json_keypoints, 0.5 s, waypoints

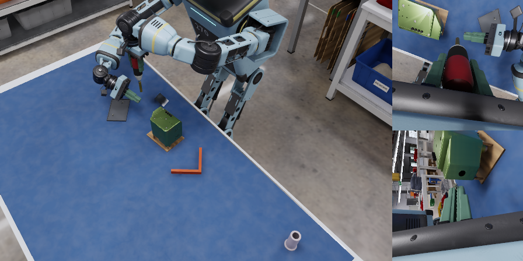R 506 -29 136, -38 86 -35, 51 -12 -85, 2. L 501 8 360, 0 0 -100, 21 -98 0, 37. Base. Camera 1017 1021 1329, -40 -48 -78, -78 63 1
{"right": {"points": [551.2, -131.9, 178.1, 500.3, -27.7, 145.4, 511.4, -30.3, 127.1]}, "left": {"points": [500.8, 7.3, 480.5, 507.0, -20.3, 360.4, 494.9, 35.9, 360.6]}, "base": [0.0, 0.0, 0.000]}

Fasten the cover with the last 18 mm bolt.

{"right": {"points": [538.5, -129.5, 180.1, 495.4, -20.0, 154.4, 510.4, -19.1, 141.1]}, "left": {"points": [500.5, 7.6, 481.8, 505.6, -15.1, 361.7, 495.7, 31.3, 361.9]}}
